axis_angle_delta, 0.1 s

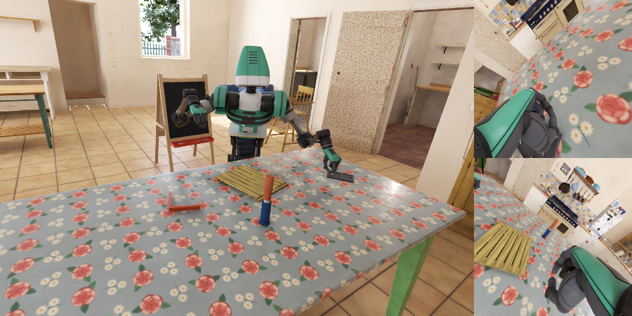R 552 -241 1009, 21 14 -97, 79 55 25, 1, tips 18 35 106, 18 59 108, 6 44 74, -10 40 66, -21 39 59. L 535 475 804, 0 1 -100, -84 -54 0, 0, tips 18 -40 106, 19 -53 107, 7 -45 63, -11 -43 56, -22 -42 50. Base. Camera 1931 0 1424, -92 -3 -38, -6 100 6

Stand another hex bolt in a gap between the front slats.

right position: 0.0 0.0 0.0; thumb: 0.0 -0.1 0.0; index: 0.0 0.0 0.0; middle: 0.0 0.0 0.0; ring: 0.0 0.1 -0.1; little: 0.0 0.0 0.0
left position: 1.4 -2.8 -0.1; rotation: 0.00 0.00 -1.00 6.1; gripper: 0.0; thumb: 0.0 -0.4 -0.3; index: 0.1 0.4 -0.3; middle: 0.0 0.0 0.0; ring: 0.0 0.0 0.0; little: 0.1 0.0 0.0
